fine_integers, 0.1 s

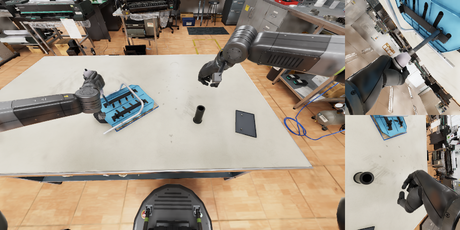R 580 -167 923, 15 -38 -91, 62 76 -21, 1, tips 18 36 106, 18 59 108, 7 44 74, -10 40 66, -21 39 59. L 605 423 924, 45 89 -11, -88 46 13, 0, tips 36 -63 103, 20 -36 70, 5 -34 70, -9 -31 65, -21 -29 64. Base. Camera 148 2 1268, 60 1 -80, 1 -100 0
58026,-16716,92263,8993,26919,-4624,71,1777,3556,10643,1825,5876,10762,669,4376,7419,-969,3988,6592,-2141,3917,5923,60474,42300,92392,-8254,15662,9201,0,3566,-6336,10257,1970,-3575,7000,547,-3430,6970,-868,-3060,6514,-2112,-2943,6352,0,0,0

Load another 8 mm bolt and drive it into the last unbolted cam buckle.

58029,-16746,92268,8993,26920,-4626,75,1832,3619,10649,1793,5861,10747,665,4385,7438,-974,3992,6604,-2125,3910,5918,60437,42415,92336,-8285,15680,9173,0,3416,-6492,10160,2160,-4577,5424,517,-4635,5878,-1022,-4356,5331,-2212,-4043,4752,4,-1,-2
